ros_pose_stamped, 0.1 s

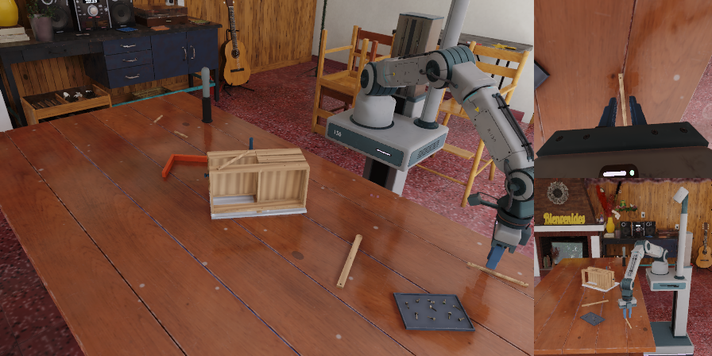R 375 582 38, 0 0 -100, -97 -26 0, 22. Base. Camera 1288 690 679, -60 -61 -52, -73 69 4
pose: {position: {x: 0.3753, y: 0.5820, z: 0.0378}, orientation: {x: -0.793, y: 0.610, z: -0.002, w: 0.001}}
gripper: {position: 0.0223}
base: {forward: 0.0000, left: 0.0000, turn_left: 0.000}

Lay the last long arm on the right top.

pose: {position: {x: 0.3730, y: 0.5934, z: 0.0266}, orientation: {x: -0.793, y: 0.610, z: -0.002, w: 0.001}}
